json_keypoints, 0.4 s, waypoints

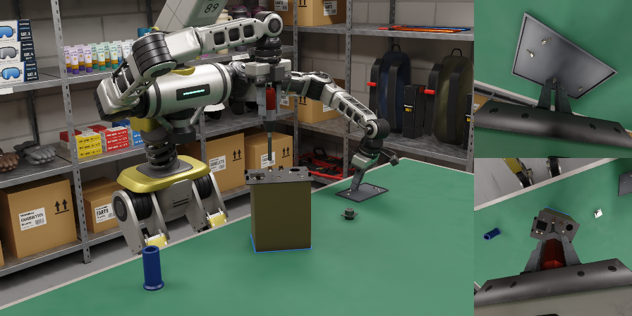R 395 23 1110, 0 0 -100, 8 100 0, 33. L 340 453 778, -31 -8 -95, 24 -97 0, 9. Base. Camera 1398 -947 1420, -73 62 -30, 66 75 -4
{"right": {"points": [394.5, 23.5, 1230.5, 392.3, -3.3, 1110.6, 396.7, 49.6, 1110.4]}, "left": {"points": [377.7, 462.1, 891.1, 343.3, 439.1, 777.6, 336.5, 466.8, 777.6]}, "base": [0.0, 0.0, 0.000]}

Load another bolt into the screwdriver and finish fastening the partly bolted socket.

{"right": {"points": [393.6, 24.4, 1232.3, 392.0, 2.7, 1112.4, 395.6, 45.4, 1112.3]}, "left": {"points": [377.9, 462.0, 890.1, 342.3, 443.3, 776.6, 337.5, 462.7, 776.6]}, "base": [-0.1, 0.0, 0.000]}
